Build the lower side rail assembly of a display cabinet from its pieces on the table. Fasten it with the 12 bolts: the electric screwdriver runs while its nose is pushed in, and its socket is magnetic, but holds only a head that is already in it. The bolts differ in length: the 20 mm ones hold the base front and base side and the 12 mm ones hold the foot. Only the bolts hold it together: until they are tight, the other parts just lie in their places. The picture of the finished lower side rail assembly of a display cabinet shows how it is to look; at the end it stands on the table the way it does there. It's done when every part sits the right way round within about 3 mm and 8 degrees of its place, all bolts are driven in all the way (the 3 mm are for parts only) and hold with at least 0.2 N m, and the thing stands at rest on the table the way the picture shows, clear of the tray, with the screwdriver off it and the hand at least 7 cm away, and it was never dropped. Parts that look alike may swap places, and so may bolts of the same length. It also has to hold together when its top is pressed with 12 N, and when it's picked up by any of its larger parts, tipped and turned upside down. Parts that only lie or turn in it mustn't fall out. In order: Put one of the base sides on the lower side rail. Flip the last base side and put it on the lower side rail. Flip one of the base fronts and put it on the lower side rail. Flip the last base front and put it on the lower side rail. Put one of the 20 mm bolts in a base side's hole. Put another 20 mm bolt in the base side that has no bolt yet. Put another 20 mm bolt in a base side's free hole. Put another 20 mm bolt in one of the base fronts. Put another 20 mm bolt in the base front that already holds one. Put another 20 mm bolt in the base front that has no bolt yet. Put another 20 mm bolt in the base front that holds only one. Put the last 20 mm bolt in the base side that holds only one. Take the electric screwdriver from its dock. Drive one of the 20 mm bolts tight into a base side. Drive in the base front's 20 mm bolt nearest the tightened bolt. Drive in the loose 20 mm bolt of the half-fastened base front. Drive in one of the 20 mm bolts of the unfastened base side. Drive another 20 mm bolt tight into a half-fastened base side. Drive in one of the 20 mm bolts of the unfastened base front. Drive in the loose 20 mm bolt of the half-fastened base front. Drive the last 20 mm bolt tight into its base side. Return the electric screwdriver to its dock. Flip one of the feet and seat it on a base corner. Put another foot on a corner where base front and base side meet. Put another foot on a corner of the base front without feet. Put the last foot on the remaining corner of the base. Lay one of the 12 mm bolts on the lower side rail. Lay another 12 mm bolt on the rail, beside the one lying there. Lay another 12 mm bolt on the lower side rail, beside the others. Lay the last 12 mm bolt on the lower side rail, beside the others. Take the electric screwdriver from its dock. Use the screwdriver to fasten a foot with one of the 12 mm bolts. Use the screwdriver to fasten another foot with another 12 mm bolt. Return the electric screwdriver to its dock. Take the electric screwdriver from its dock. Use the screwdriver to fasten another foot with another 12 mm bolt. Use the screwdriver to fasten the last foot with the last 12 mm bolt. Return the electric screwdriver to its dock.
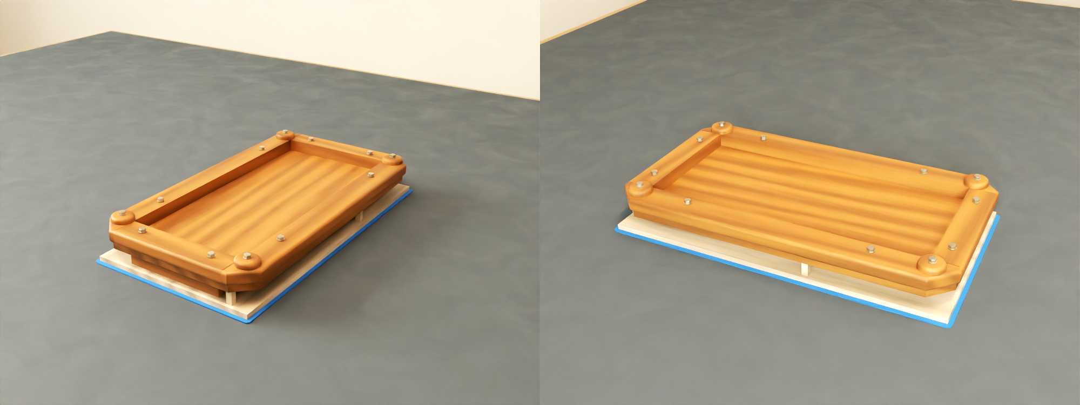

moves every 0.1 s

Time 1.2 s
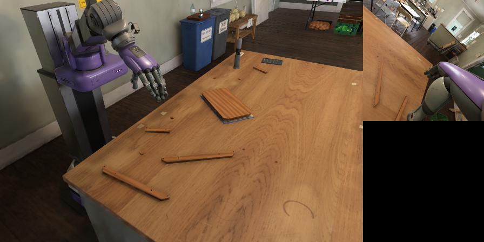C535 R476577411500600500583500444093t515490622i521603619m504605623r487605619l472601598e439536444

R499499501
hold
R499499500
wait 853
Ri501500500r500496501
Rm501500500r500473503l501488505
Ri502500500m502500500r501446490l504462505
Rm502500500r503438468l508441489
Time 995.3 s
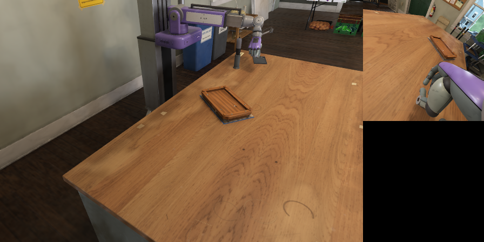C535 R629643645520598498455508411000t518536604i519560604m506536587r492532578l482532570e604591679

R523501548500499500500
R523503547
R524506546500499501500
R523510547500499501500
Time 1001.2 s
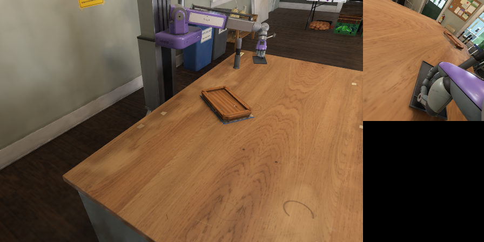C535 R658668706510599497467501406000t518539604i519557603m507534579r492530572l483531564e634613732

R499495499r500500505
R499495499r500501502
Rl500501502
hold
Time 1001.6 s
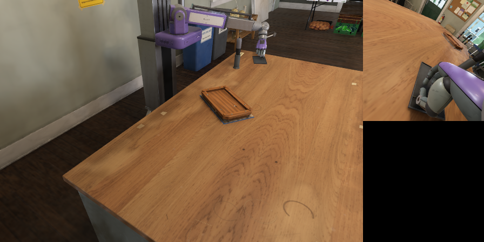C535 R658666705510599497467501406000t518536604i519560604m506537587r492531578l482532570e634612732

R499499500
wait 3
R499498500499500500500
hold
R499503500
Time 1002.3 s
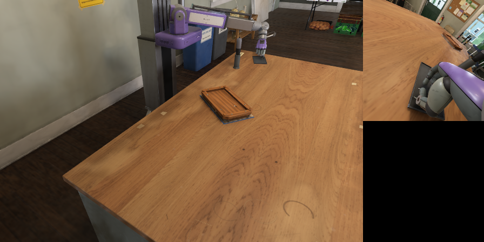C535 R658666705510599496467500406000t518536604i519560604m506537587r491532578l482532570e634611732

R499508500
R500507500
hold
hold
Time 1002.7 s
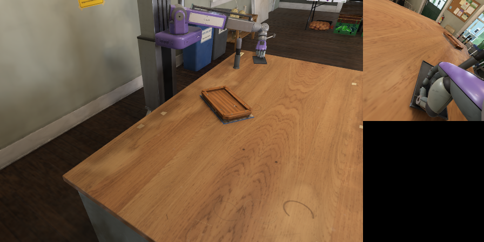C535 R658668706510599496467500406000t518536604i519560604m506537587r491532578l482532570e634614732

hold
hold
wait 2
R499499500500497500500
R498499499500492500500
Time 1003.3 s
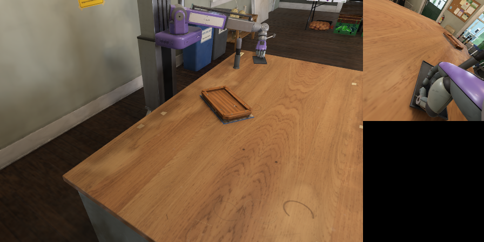C535 R658668706510599497468500405000t518536604i519560604m506537587r491532578l482532570e634614732

R498499499500488500500
R498499499500486500500
R499499499500487500500
R499499499500488500500
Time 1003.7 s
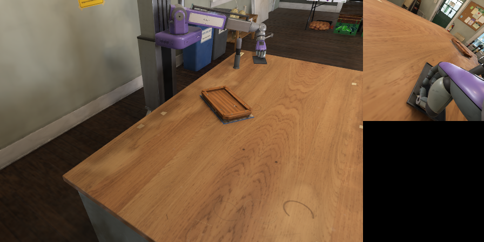C535 R657668705510599498486500401000t518536604i519560604m506537587r491532578l482532570e628614732

R499499499500492500500
hold
hold
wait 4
R499500500500499500500
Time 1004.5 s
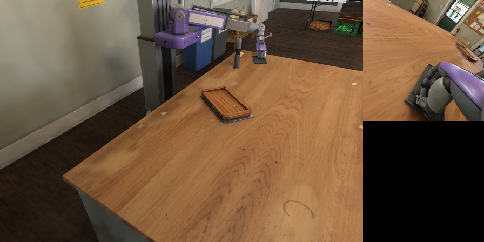C535 R657668705510599499493500400000t518536604i519560604m506537587r491532578l482532570e626613731

R500502500
R500504499500499499500
R499505499
R499504499
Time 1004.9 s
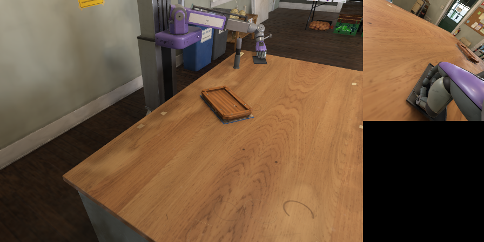C535 R658670705511599499494500400000t518536604i519560604m506537587r491532578l482532570e626615731

R499504500
Ri499500500
R499503500
R499502499
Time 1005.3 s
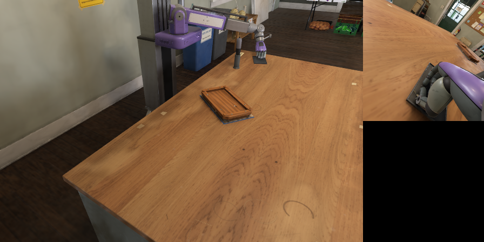C535 R658670705511599499494500400000t518537603i519559604m506537587r491532578l482532570e626615731

Rt499499501
Rt500501500
Rt500502499i501498499m500499499r500499499l501500500
R499501500t500505498i501495498m500498496r500499496l501499497
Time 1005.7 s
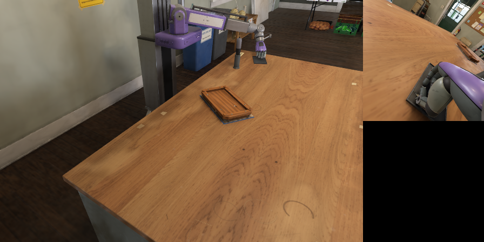C535 R657670705511599499494500400000t518537603i519559604m506536587r491532578l482532570e626615731

Rt500505498i501495497l502499496
R500501500t500505499i500496498m500498496r500499496l502499496
R500501499i500497499m501498496r500499496l502499496
Rm501498496r500499496l501499496
